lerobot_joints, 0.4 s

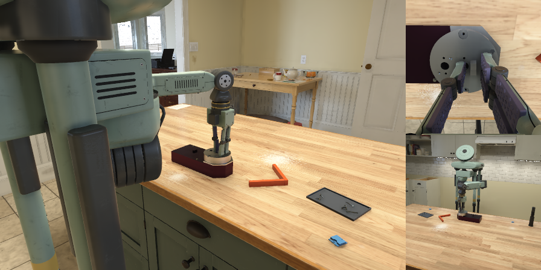R joints -70 98 88 97 82 91 -28, 718 190 855, 0 0 -100, 1 -100 0, 22. Torso joints 620. Base. Camera -3 -406 1222, 69 65 -32, 68 -73 -1
{"j1.pos": -69.9, "j2.pos": 98.0, "j3.pos": 88.0, "j4.pos": 96.7, "j5.pos": 81.8, "j6.pos": 91.1, "j7.pos": -27.7, "grip.pos": 18, "t1.pos": 619.9, "forward.pos": 0.0, "left.pos": 0.0, "turn_left.pos": 0.0}

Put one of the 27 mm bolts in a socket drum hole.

{"j1.pos": -68.9, "j2.pos": 100.2, "j3.pos": 86.1, "j4.pos": 96.5, "j5.pos": 79.4, "j6.pos": 92.7, "j7.pos": -31.4, "grip.pos": 18, "t1.pos": 619.9, "forward.pos": 0.0, "left.pos": 0.1, "turn_left.pos": 0.0}
